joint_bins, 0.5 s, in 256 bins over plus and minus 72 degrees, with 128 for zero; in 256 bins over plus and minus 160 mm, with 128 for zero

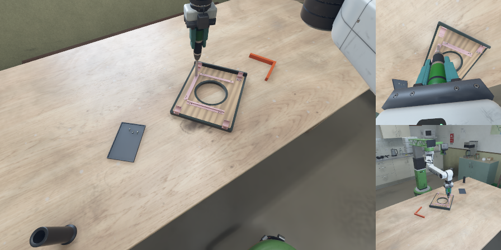R joints 39 90 -102 42 -82 81 20, 970 -170 185, 2 0 -100, -32 -95 0, 31. Torso joints 412. Base. Head -31 59. Camera 500 160 557, 44 -27 -86, -52 -85 0

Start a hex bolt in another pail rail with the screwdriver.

127 127 128 126 128 127 127 0 128 128 128 128 128 128
